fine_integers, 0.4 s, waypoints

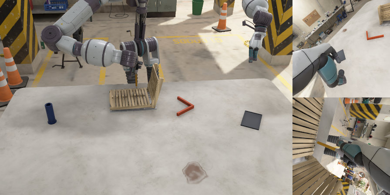R 286 -128 171, -11 89 -44, -95 -23 -21, 0, tips 86 117 97, 31 56 100, 7 49 86. L 603 418 234, 0 0 -100, -71 70 0, 16, tips 24 -33 133, 26 -84 135, 9 -55 93. Base. Camera 1711 -815 966, -75 37 -54, 44 90 0
28619,-12819,17098,-17765,12250,8938,0,8620,11663,9734,3129,5617,10003,671,4863,8637,60341,41759,23407,-12053,28969,16,1596,2400,-3290,13335,2563,-8401,13523,889,-5451,9275,0,0,0

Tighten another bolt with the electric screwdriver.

28662,-12759,16500,-17833,12311,8868,0,8334,11761,9833,3156,5546,9427,745,5106,8090,60330,41772,23416,-12051,28969,17,1569,2390,-3276,13338,2565,-8407,13518,889,-5450,9286,9,2,0
